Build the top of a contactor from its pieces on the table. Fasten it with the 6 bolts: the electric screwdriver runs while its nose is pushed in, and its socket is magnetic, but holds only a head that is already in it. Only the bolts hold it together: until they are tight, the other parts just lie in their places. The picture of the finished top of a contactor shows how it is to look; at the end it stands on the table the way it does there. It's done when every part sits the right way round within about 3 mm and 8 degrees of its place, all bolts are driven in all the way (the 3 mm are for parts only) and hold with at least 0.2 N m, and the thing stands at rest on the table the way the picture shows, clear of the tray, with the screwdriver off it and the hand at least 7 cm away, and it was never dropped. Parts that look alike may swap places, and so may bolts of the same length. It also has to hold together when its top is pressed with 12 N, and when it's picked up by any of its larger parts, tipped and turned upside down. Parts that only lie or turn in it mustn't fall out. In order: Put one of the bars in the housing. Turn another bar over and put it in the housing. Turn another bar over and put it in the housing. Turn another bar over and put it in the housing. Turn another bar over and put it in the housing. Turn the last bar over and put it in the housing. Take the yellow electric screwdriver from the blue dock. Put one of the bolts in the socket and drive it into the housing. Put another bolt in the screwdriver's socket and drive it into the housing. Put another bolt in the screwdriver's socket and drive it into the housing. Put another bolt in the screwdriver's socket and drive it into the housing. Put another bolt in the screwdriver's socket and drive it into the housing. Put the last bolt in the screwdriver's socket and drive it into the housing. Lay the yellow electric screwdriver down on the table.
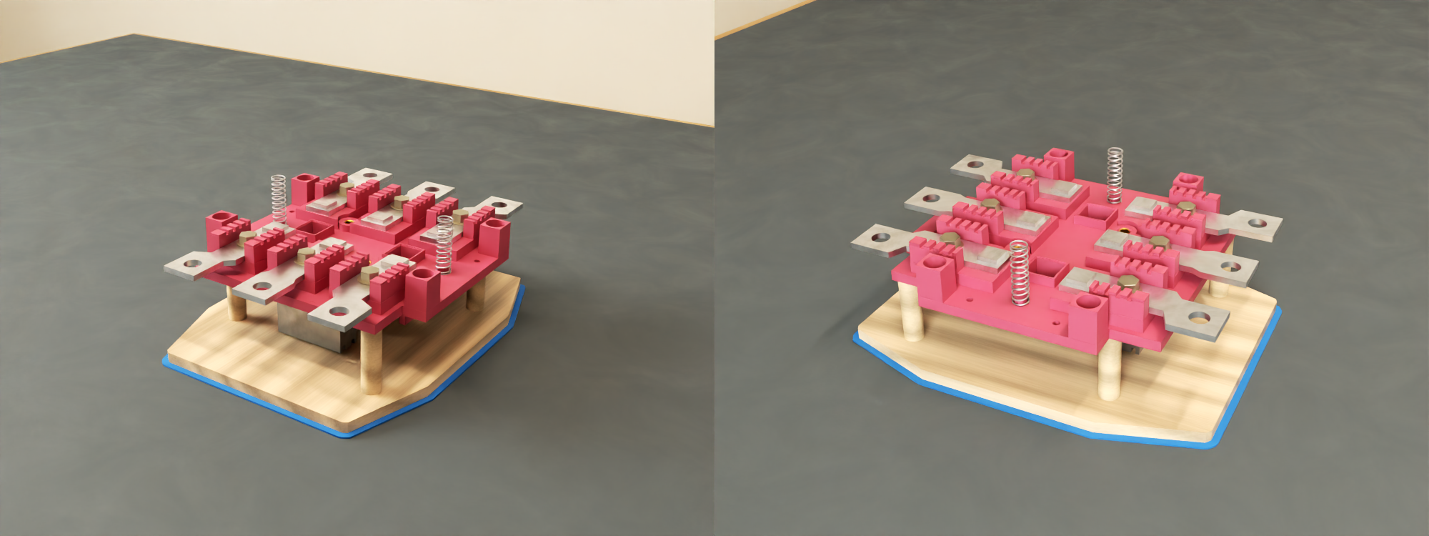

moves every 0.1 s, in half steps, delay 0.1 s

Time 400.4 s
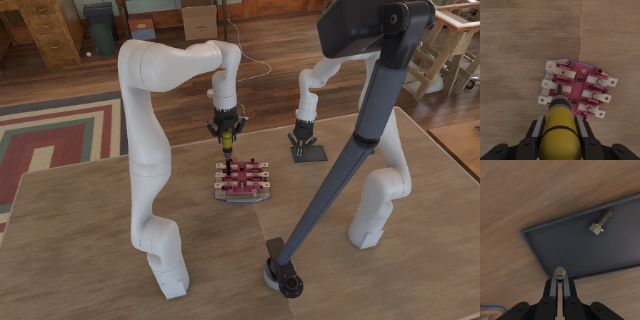C546 R566743496490594467598502478005e593610474 L490690459500600500597500525035e458582392

R484472478502462529500
R485482474504460531500
R485482474505460534500
R485482474506460532500
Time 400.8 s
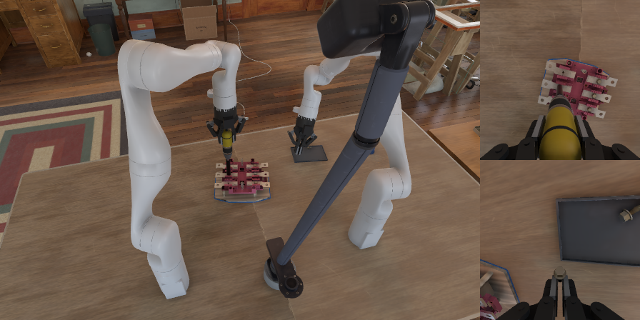C546 R563737492483592465598519501005e602606472 L490690459500600500597500525035e458582392

R485480472506460532500
R483480474507460534500
R483482474509462535500
R483482474511462535500
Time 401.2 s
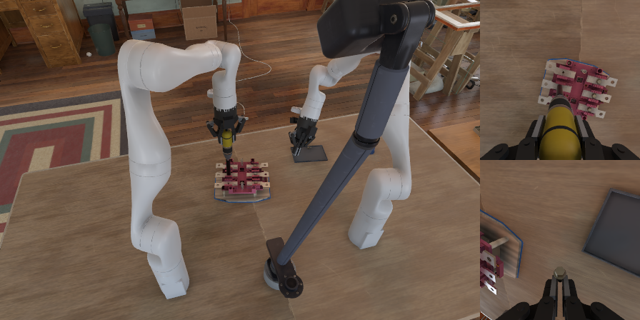C546 R559733486471588463584542534005e612605471 L490690459500600500597500525035e458582392

R483482472513462535500
R483480474513464535500 L500504498
R483480474515464536500 L502488498
R483480472517462536500 L511458498
